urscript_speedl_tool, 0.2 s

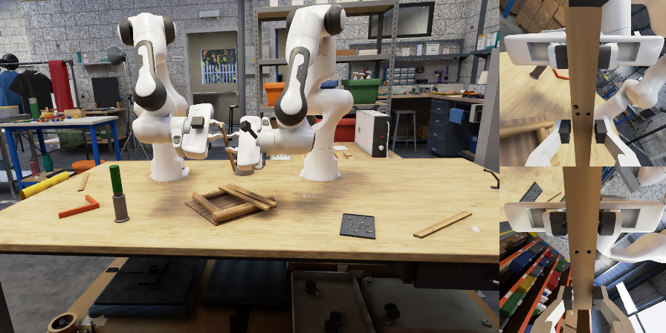R -101 151 1009, 99 1 -12, 9 -71 70, 21. L -76 204 1059, -99 0 11, 8 -71 70, 28. Camera 436, -1 26 96, 100 4 0

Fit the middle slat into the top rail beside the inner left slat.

speedl(in_tool([0.000, 0.000, 0.000, 0.00, 0.00, 0.00]), a=5) # right
rq_move(255) # right
speedl(in_tool([0.000, 0.000, 0.000, 0.00, 0.00, 0.00]), a=5) # left
rq_move(128) # left
